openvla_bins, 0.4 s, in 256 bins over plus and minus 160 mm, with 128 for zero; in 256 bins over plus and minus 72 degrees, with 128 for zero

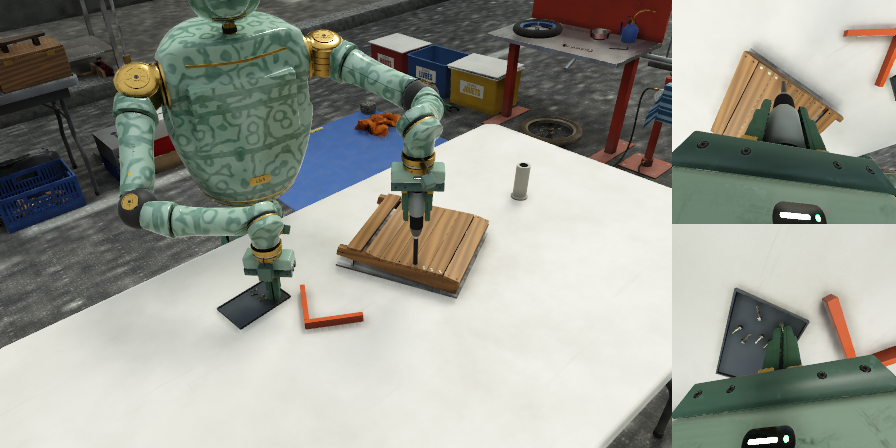R -145 166 1318, 6 82 57, 99 3 -16, 2. L 178 -21 1229, 6 82 57, -99 -2 13, 36. Base. Camera 893, -6 -82 -57

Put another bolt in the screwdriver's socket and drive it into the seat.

136 107 115 136 145 123 1 128 128 128 128 128 128 61 128 128 128
